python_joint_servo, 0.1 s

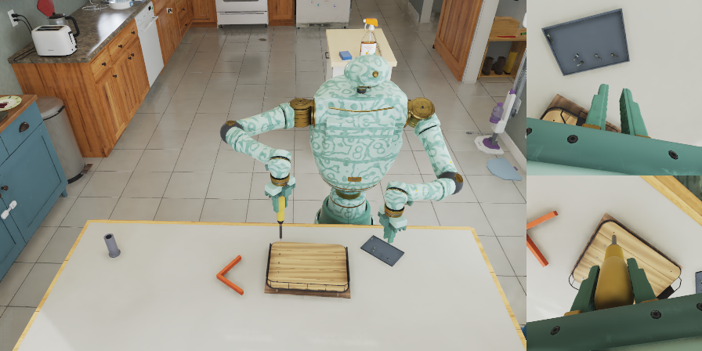R joints 97 64 -87 113 128 -113 41, 443 -312 248, 0 0 -100, -71 70 0, 34. L joints 61 22 -59 99 102 -132 45, 480 97 134, 7 -1 -100, 91 42 6, 17. Torso joints 322. Base. Camera 1642 -248 1305, -79 -8 -60, -7 100 -4
right.servo_j([1.698, 1.116, -1.513, 1.969, 2.237, -1.980, 0.714])
right.gripper.move(0.034)
left.servo_j([1.056, 0.387, -1.037, 1.729, 1.787, -2.309, 0.782])
left.gripper.move(0.017)
torso.move(0.322)
base.move(0.000, 0.000, 0.000)

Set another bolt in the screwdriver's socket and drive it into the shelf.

right.servo_j([1.677, 1.119, -1.513, 1.972, 2.209, -1.959, 0.704])
right.gripper.move(0.000)
left.servo_j([1.096, 0.411, -1.078, 1.724, 1.826, -2.280, 1.171])
left.gripper.move(0.012)
torso.move(0.320)
